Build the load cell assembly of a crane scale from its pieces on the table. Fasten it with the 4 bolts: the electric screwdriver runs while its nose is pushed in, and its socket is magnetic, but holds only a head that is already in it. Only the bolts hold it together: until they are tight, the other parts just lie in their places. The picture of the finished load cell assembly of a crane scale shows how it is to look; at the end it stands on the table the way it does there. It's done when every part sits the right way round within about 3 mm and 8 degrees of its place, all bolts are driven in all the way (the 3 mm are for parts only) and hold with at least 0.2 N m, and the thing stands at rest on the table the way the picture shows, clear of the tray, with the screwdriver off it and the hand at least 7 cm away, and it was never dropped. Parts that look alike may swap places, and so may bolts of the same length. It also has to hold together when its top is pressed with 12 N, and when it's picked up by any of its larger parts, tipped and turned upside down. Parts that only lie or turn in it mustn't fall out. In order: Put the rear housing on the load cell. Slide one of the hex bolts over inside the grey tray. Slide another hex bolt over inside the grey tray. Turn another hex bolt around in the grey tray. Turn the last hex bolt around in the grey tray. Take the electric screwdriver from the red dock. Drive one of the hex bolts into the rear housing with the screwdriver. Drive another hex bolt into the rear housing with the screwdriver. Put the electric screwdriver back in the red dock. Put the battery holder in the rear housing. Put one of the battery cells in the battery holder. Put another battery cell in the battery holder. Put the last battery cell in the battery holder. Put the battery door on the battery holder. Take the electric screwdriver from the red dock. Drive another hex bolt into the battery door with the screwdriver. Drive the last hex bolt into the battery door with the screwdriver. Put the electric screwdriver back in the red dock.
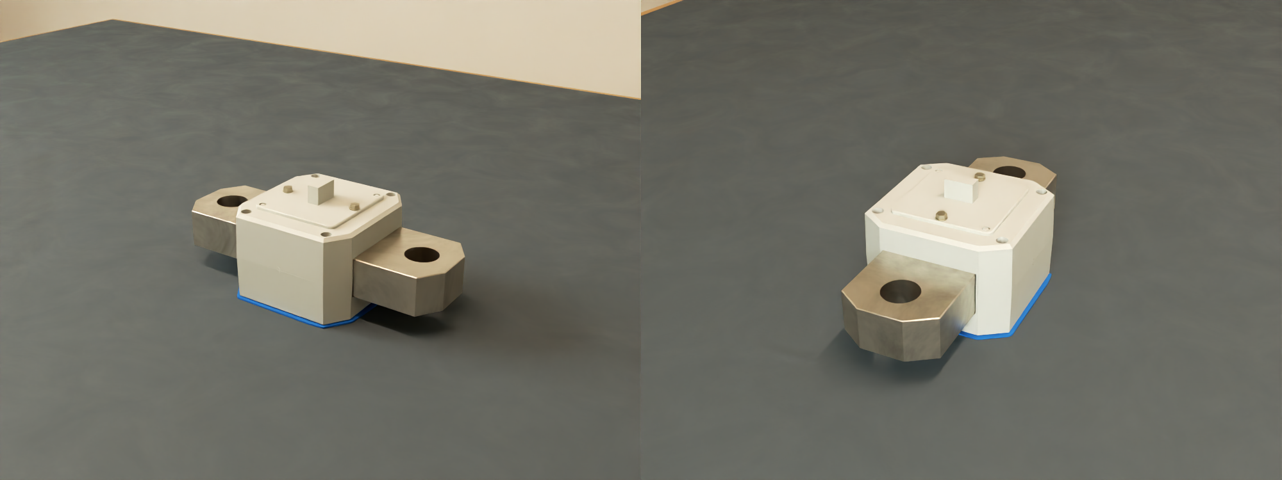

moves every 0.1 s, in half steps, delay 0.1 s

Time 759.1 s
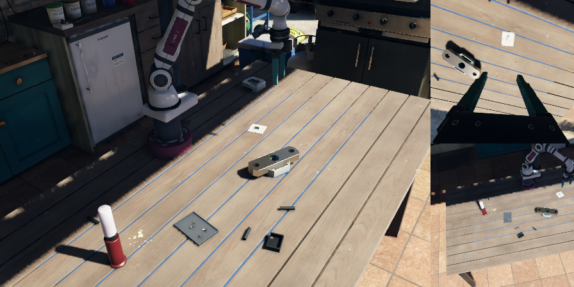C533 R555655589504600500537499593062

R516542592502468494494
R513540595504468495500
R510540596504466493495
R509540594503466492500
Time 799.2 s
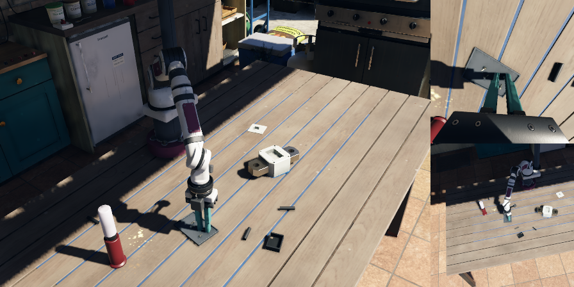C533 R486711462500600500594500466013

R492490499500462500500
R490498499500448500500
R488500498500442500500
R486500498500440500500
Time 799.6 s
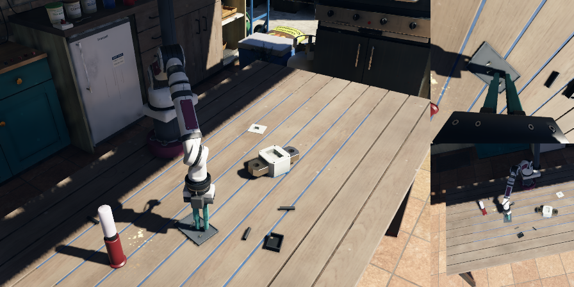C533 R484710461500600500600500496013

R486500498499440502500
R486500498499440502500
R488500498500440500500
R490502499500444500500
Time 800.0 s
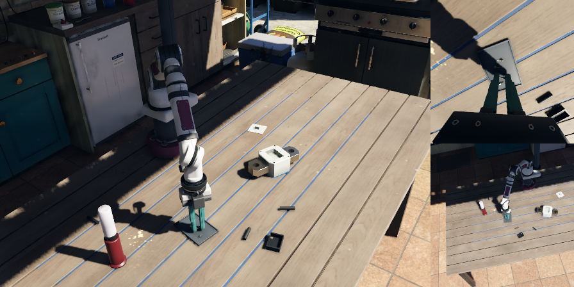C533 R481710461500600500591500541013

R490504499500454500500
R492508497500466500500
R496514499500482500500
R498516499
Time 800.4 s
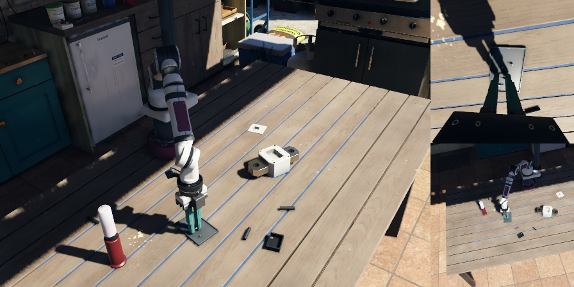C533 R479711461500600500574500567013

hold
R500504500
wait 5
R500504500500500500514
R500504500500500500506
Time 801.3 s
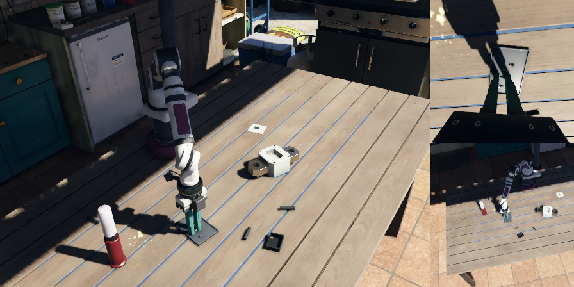C533 R479712461500600500574500568013

hold
hold
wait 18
R498500499
R499486502
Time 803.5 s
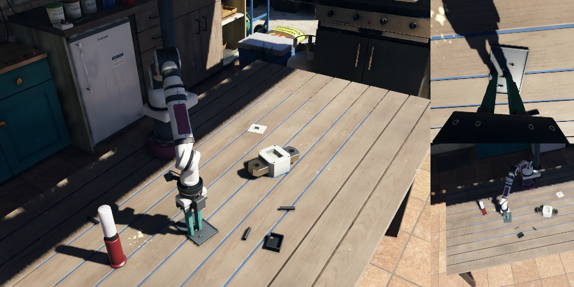C533 R479712461500600500573500568018

R500478506500506500500
R496486518500518500500
R494496525500528500500
R494500530500532500500
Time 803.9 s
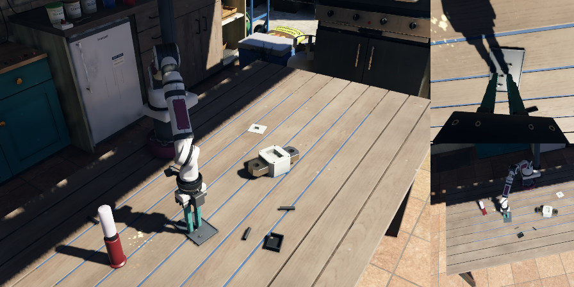C533 R479709463500600500579500561019

R495500528500530500500
R497504522502522501500
R499510515502514501500
R499516508
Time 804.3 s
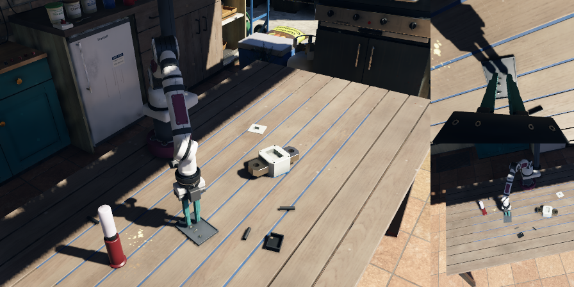C533 R478710468500600499589500545019

R499516504500502500500
hold
hold
hold
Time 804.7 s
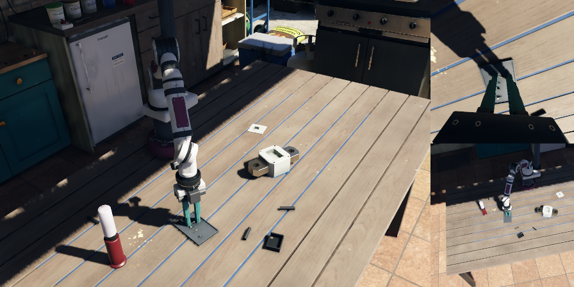C533 R478712469500600500590500543019

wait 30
R500500500500500500496
hold
R500502500500500500496
R500502500500500500496
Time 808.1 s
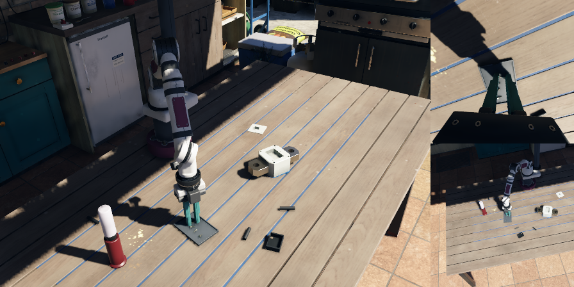C533 R478712469500600500590500543014

hold
R500500500500500500497
R500500500500500500497
R500502500500500500497
R500502500500500500497
R500500500500500500497
R500500500500500500497
R500502500500500500497
R500500500500500500497
R500500500500500500497
R501502498500500500497
R500500500500500500497
R500500500500500500506
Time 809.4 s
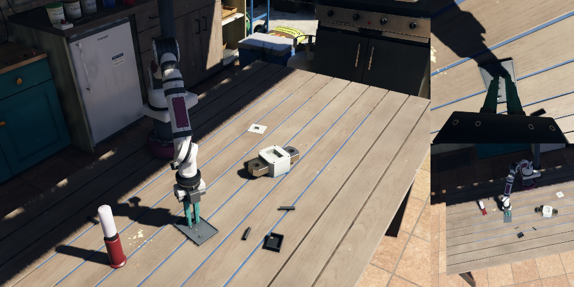C533 R478712469500600500590500543013

hold
R500494500
R500484500500498500500
R496484501500490500500
R489492501500482500500
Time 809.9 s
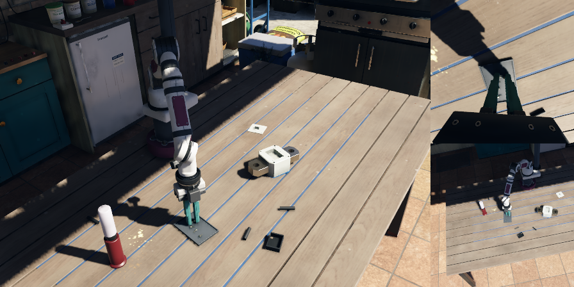C533 R478710469500600500590500544013

R484498499500476500500
R482498498500472500500
R481498500500474500500
R484500499499480502500
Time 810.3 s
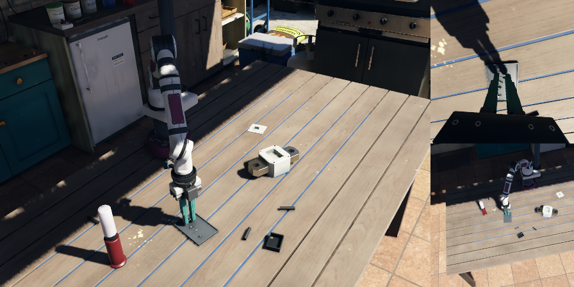C533 R474709469500600500580500560013

R490506499499486502500
R496512499500490500500
R498514499
R498514499
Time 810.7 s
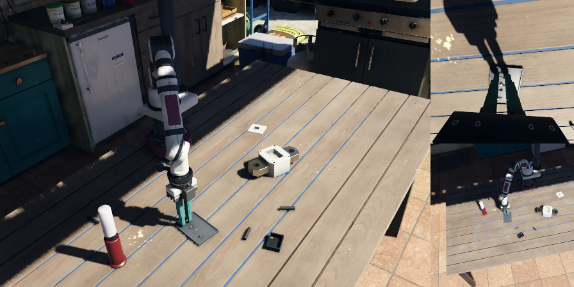C533 R472711469500600500573500568013

R500508500
hold
hold
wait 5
R500502500500500500514
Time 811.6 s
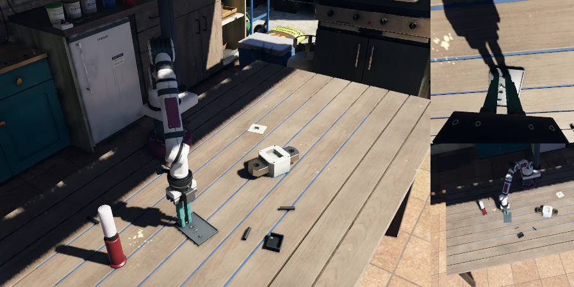C533 R472712469500600500573500568013

R500502500500500500506
hold
R502502501
hold
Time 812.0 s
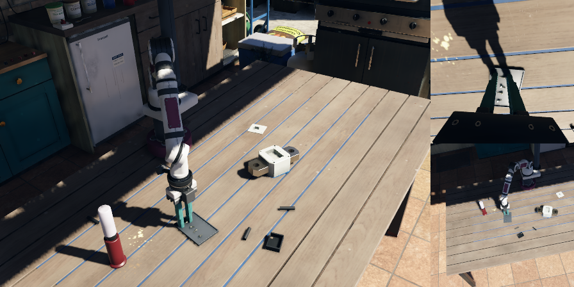C533 R472712469500600500573500568019

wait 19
R501500498
R502488501
R504478501500504500500
R508482496500514500500
R512492489500524500500
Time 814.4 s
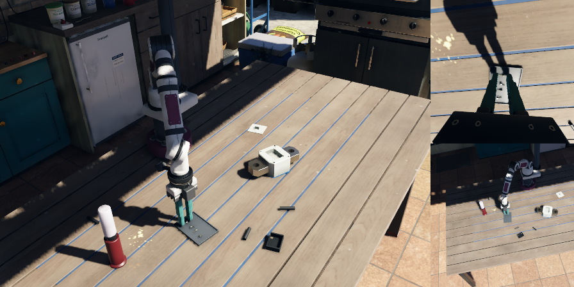C533 R473709468500600500577500564019

R513500485500530500500
R513502487500532500500
R514502490500530500500
R514502490500528500500
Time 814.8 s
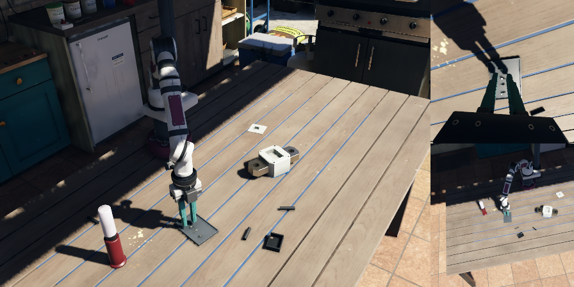C533 R476709466499600500589501545019

R509504490500522500500
R504510495498514499500
R501514498498508499500
R500514500
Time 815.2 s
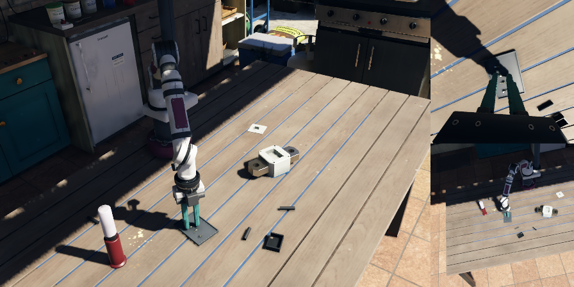C533 R477711465499600500594501534019

R500510500
hold
hold
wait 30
R500502500500500500496
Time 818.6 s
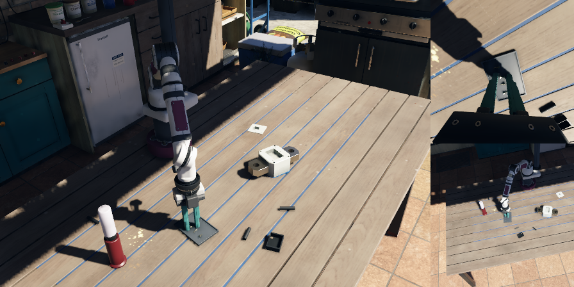C533 R477712465500600500594501534019

hold
R500502500500500500496
hold
R498502499500498500497
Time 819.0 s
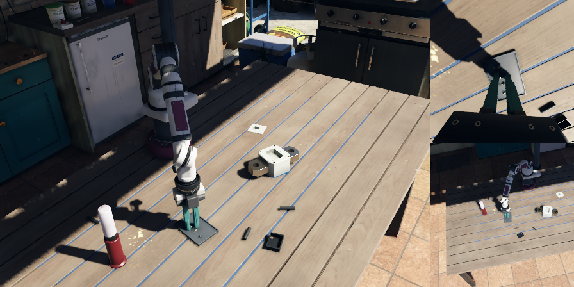C533 R477712465500600500594500533013

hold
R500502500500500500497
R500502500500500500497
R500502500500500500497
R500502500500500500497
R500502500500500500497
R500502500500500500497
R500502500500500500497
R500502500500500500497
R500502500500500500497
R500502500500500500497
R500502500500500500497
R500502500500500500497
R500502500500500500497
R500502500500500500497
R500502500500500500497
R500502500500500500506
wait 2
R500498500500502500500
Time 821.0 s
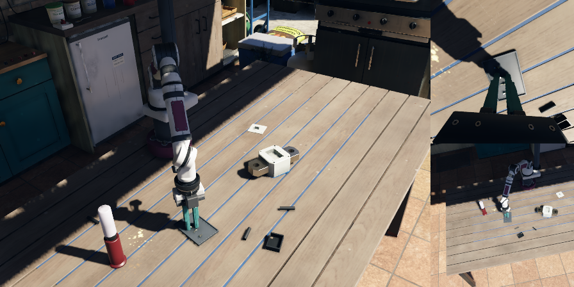C533 R477712465500600500594500534013

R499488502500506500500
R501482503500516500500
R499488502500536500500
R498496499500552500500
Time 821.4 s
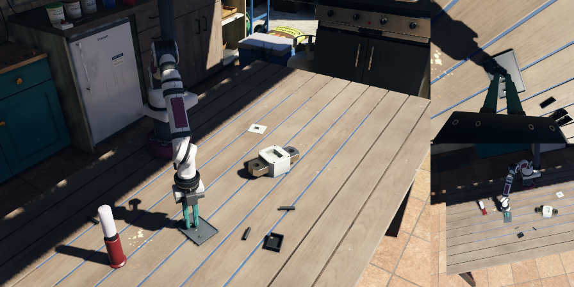C533 R477710465500600500598500520013

R498500499500558500500
R500500500500560500500
R500500500500560500500
R501500498500562500500
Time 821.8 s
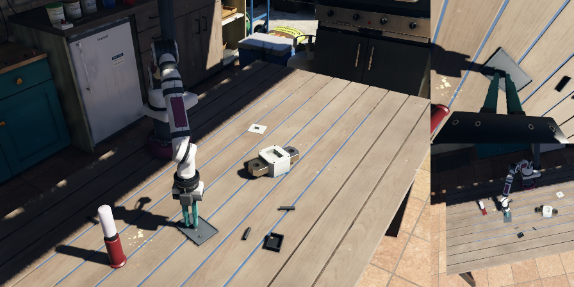C533 R477710465500600500597500475013

R501500498500562500500
R500500500500560500500
R498500499500560500500
R498500499500562500500
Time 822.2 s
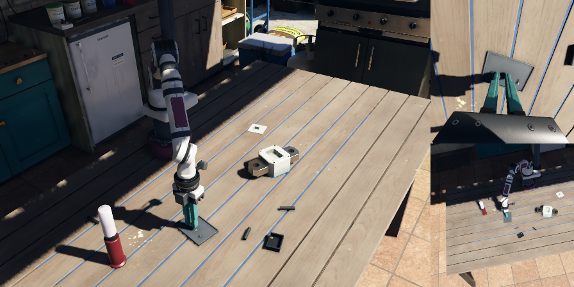C533 R477710465499600500575501434013

R500500500500562500500
R501500498500562500500
R501498498498562499500
R498498499498560499500
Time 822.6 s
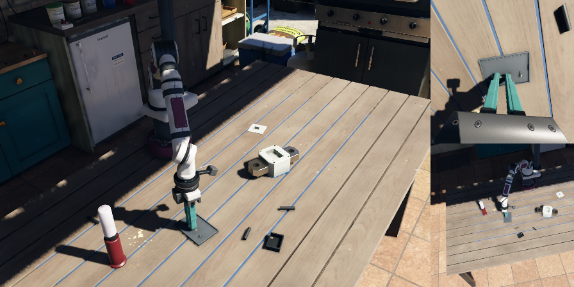C533 R477709464500600500536500407013

R498498499500560500500
R501500498500562500500
R501500498500562500500
R500500500500560500500
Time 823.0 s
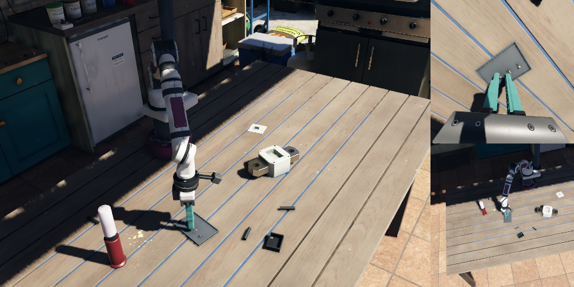C533 R477709464500600500491500400013

R498500499500560500500
R498500499500562500500
R498500499500560500500
R500502500500556500500
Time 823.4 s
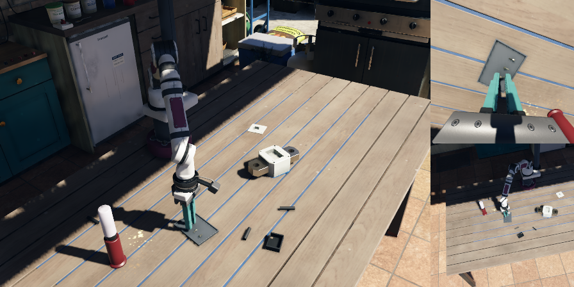C533 R476709464500600500447500415013

R500504500500548500500
R500508500500534500500
R500514500500518500500
R500516500
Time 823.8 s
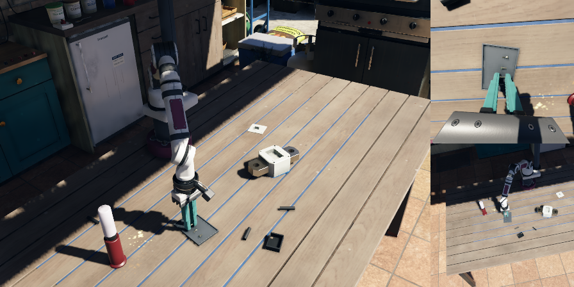C533 R476711464500600501427501432013

hold
hold
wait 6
R500502500500500500514
R500502500500500500506
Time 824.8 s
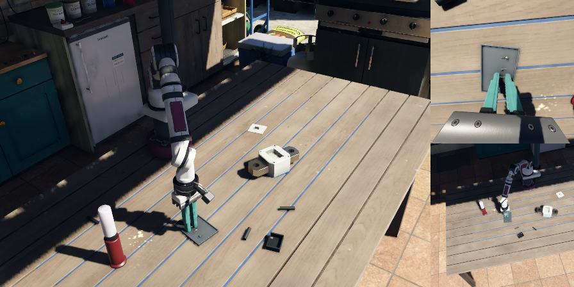C533 R476712464500600500427500432013

hold
R498502499
hold
hold
hold
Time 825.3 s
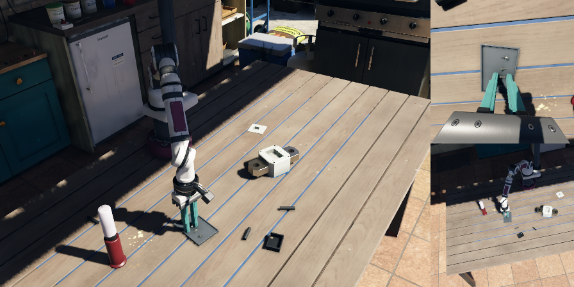C533 R476712464500600500427500432019

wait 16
R500500500
R501488498
R505476491500496500500
R520482477500486500500
R533494465500480500500
R533504465500480500500
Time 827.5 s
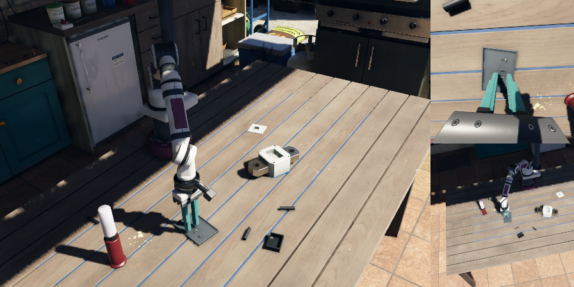C533 R479709461500600501431500427019

R524510472498484499500
R514516484
R504516493
R501510498
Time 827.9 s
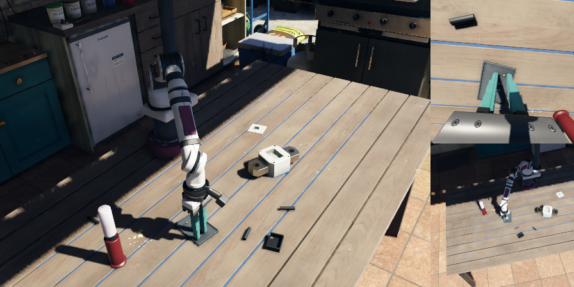C533 R484711456500600500438500421019

hold
hold
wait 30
R500502500500498500496
hold
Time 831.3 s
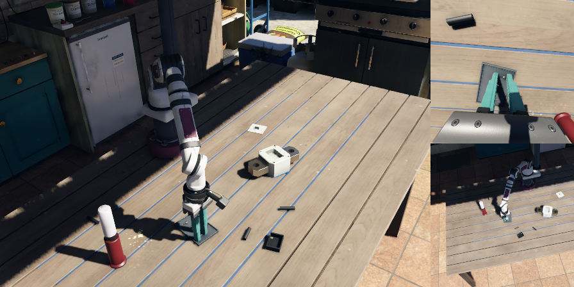C533 R484712456500600500438500421019

hold
hold
R498500499500500500496
hold
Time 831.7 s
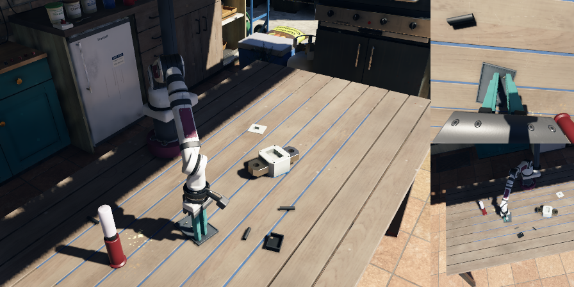C533 R484712456500600500439500421013

R500502500500500500497
hold
R500500500500500500497
R500500500500500500497
R500500500500500500497
R500500500500500500497
R500500500500500500497
R500500500500500500497
R500500500500500500497
R500500500500500500497
R500500500500500500497
R500500500500500500497
R500500500500500500506
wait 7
R500498500500498500500
R500488500500494500500
R500484500500482500500
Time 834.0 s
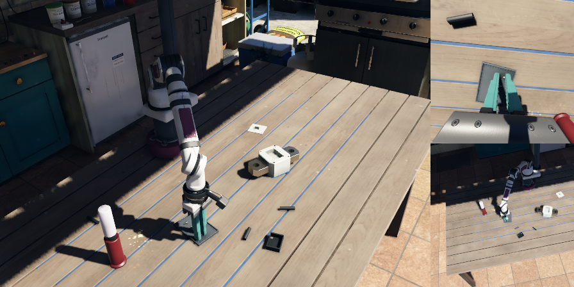C533 R483711456500600500441500420013

R500490500500464500500
R500496500500448500500
R500500500500442500500
R500500500500440500500
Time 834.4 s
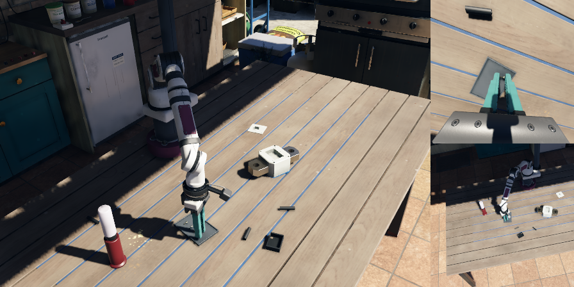C533 R483710456500600500472500404013

R501500498502438501500
R501498498502438501500
R500498500500440500500
R500500500500440500500
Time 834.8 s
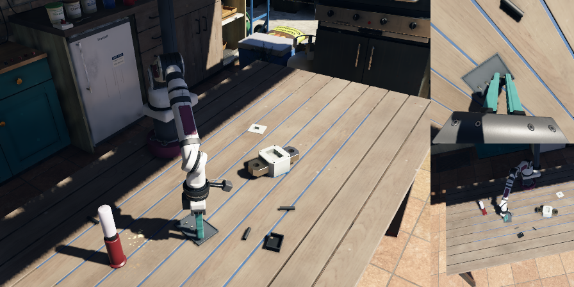C533 R483709455500600500518500402013

R500500500500440500500
R502500501500438500500
R502498501500438500500
R501498498500440500500
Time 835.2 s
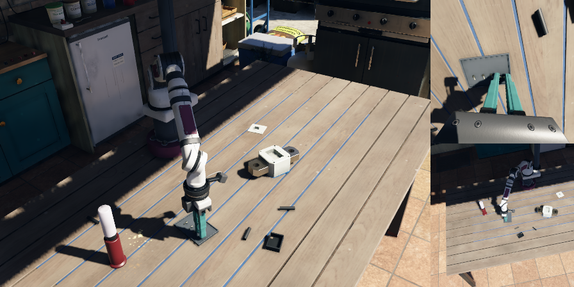C533 R484709455500600500560500420013

R501500498500440500500
R502500501500438500500
R502500501500438500500
R500500500500438500500
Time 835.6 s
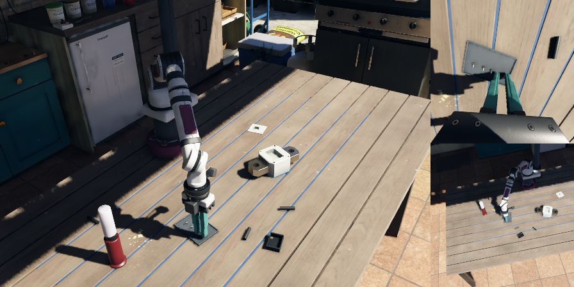C533 R484709455500600500590500456013

R500500500500440500500
R500500500500440500500
R500500500500438500500
R500500500500438500500
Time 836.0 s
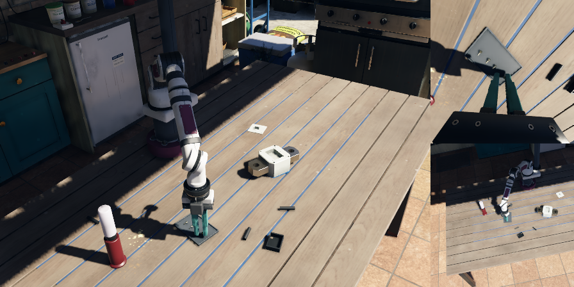C533 R484709455500600500600500501013

R502500501500440500500
R502500501500440500500
R500500500500440500500
R498502499500444500500
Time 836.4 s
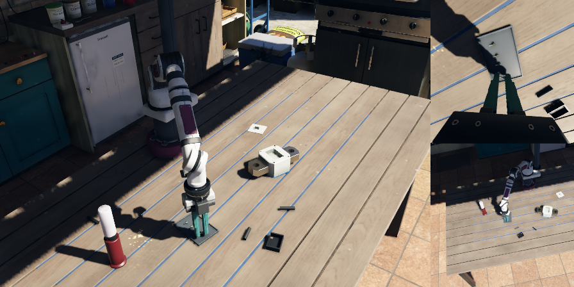C533 R484709455500600500589500546013

R500504500500452500500
R500508500500466500500
R501514498500482500500
R501514498
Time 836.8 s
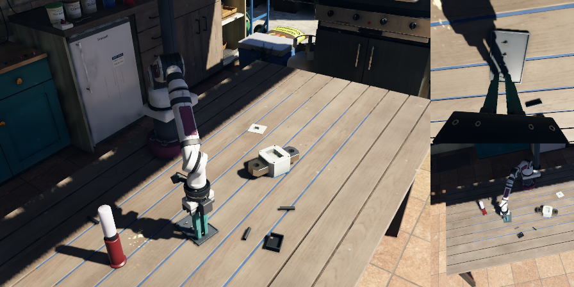C533 R484711455500600500574500567013

R500508500
hold
R500500500500500500500
hold
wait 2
